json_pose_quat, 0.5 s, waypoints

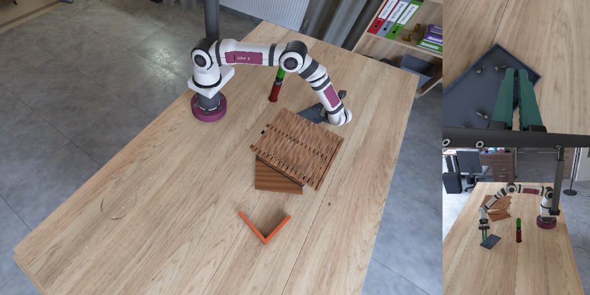R 475 286 21, -12 72 -68, 99 16 -1, 6. Camera 410 -489 725, -28 41 -87, 82 57 0
{"arm": {"position": [0.475, 0.286, 0.021], "rotation": [0.306, -0.594, -0.698, -0.256], "gripper": 0.006}}

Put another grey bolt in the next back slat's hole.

{"arm": {"position": [0.502, 0.165, 0.158], "rotation": [0.086, -0.575, -0.785, -0.215], "gripper": 0.000}}
